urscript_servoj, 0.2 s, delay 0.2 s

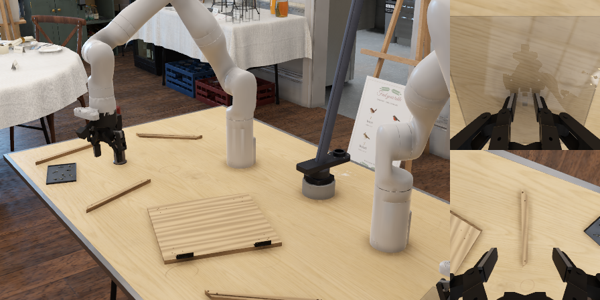R joints -1 32 0 95 0 53 19, 535 -341 143, 0 0 -100, 30 -95 0, 85. L joints -60 36 9 122 -13 24 64, 211 666 30, 0 0 -100, 24 -97 0, 30. Camera 1166 1222 821, -52 -77 -37, -83 56 -2
servoj([-0.0191, 0.5643, 0.0083, 1.6559, -0.0041, 0.9235, 0.3332]) # right
rq_move(0) # right
servoj([-1.0389, 0.6229, 0.1537, 2.1211, -0.2193, 0.4112, 1.1210]) # left
rq_move(164) # left

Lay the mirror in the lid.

servoj([-1.0399, 0.6234, 0.1531, 2.1208, -0.2193, 0.4099, 1.1214]) # left
rq_move(254) # left
